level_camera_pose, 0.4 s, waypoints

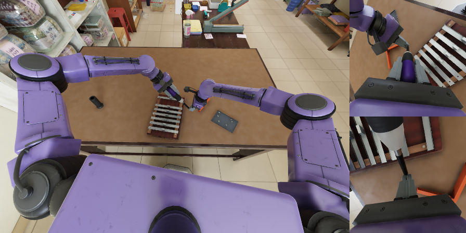R 109 635 403, -24 97 6, 24 0 97, 2. L -1 525 429, 62 78 -13, -76 53 -38, 31. Base. Camera 695, 0 88 48, 100 0 0
R527659351476597506524500597002 L500631357562578487424553462031 B500500500

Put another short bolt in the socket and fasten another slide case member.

R527659350475597506524500597000 L500631357562577486425554462021
